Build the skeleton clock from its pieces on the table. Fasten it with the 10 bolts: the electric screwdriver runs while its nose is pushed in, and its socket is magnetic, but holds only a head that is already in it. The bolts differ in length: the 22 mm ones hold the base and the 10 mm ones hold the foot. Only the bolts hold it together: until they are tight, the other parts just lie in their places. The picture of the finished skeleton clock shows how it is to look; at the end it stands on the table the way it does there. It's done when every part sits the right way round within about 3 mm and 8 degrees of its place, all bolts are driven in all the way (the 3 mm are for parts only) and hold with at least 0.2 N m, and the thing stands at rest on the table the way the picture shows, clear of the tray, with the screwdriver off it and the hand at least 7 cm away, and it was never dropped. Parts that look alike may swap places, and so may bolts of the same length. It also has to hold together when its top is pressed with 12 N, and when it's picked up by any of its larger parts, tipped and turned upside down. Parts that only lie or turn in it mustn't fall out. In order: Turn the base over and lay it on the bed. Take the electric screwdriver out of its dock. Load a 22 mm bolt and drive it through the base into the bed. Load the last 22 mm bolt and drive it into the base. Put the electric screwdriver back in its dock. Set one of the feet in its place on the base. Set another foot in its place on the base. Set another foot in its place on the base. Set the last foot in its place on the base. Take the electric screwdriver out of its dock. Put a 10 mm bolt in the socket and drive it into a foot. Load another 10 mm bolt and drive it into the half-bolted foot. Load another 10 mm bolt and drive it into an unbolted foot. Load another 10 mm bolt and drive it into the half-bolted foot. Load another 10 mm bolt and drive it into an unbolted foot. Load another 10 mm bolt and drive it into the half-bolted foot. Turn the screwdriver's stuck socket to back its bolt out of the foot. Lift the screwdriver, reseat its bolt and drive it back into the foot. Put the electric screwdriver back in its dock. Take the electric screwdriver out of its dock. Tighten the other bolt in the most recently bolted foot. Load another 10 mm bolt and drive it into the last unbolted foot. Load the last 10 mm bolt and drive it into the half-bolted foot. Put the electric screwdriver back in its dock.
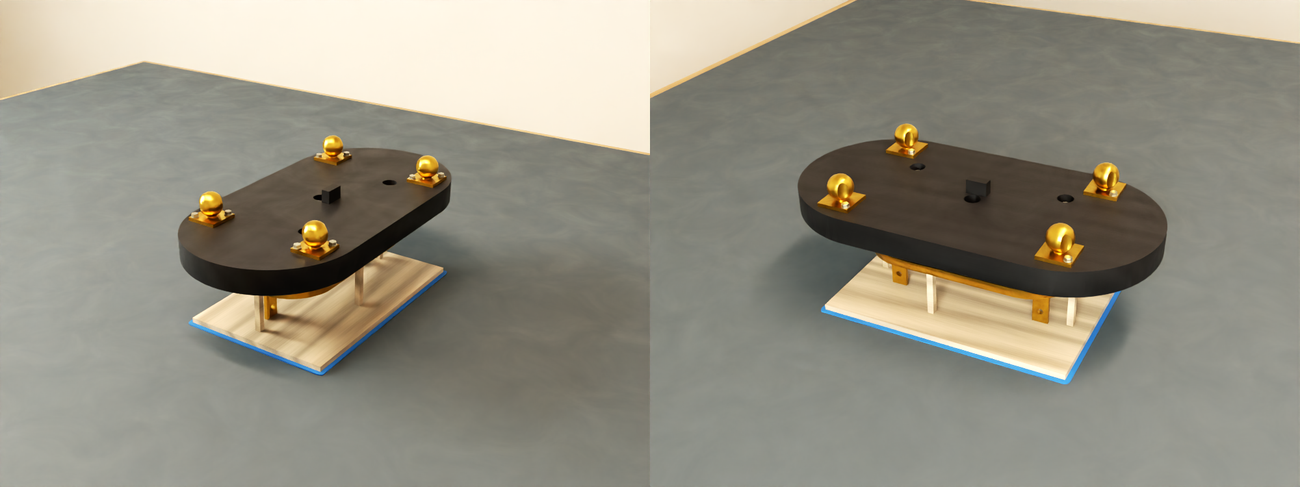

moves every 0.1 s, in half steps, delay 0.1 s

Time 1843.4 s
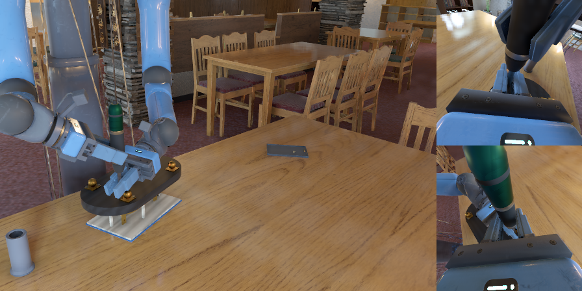C523 R450587452575552541545505411030e374569500 L445606445459529414409496542014e454573572

R500498500 L498500500500500500514
L498500500500500500505
hold
hold
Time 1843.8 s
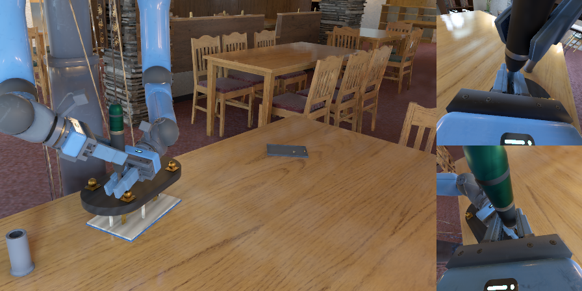C523 R450587452575552541545505411030e375569500 L445606445459529414409496542014e454573572

R500500500
R498498500
R498498500 L500498500
hold
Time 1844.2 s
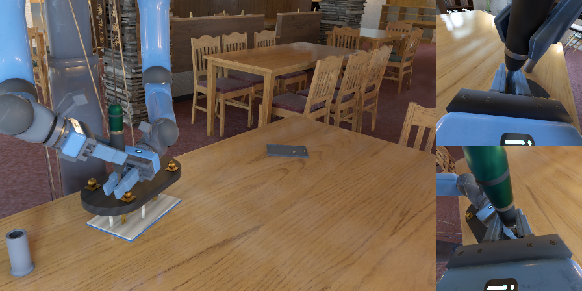C523 R450587452575552541545505411030e375569500 L445606445459529414409496542019e454573572

L501498504500500500504
L504494512
L507492517500500500509
R500500500 L509492517
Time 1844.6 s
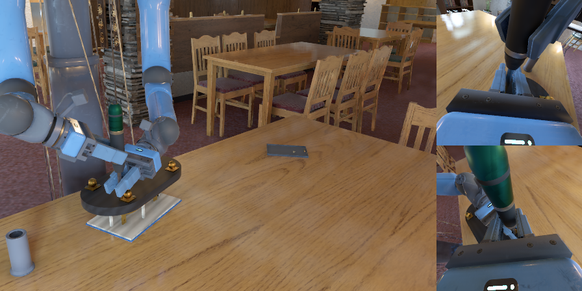C523 R450587452575551541545505411030e374569501 L445605447459529414409496542019e454573573

L511492519500500500509
L509492521
L510490525500500500509
L512490528
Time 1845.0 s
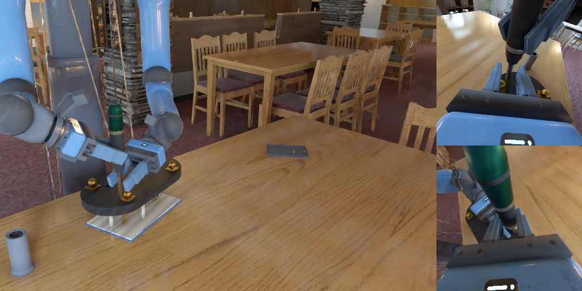C523 R450587452575552541545505411030e374569500 L447604451459529414409496542040e454573578

L517490530500500500508
L514490528
L511492521
R498500500 L503496510
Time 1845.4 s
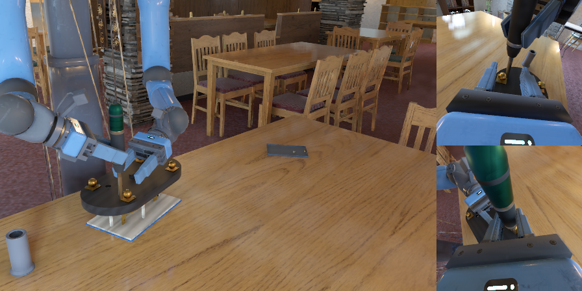C523 R450587452575552542546505411030e375569500 L451601457459529414409496542050e453574583

hold
hold
hold
hold
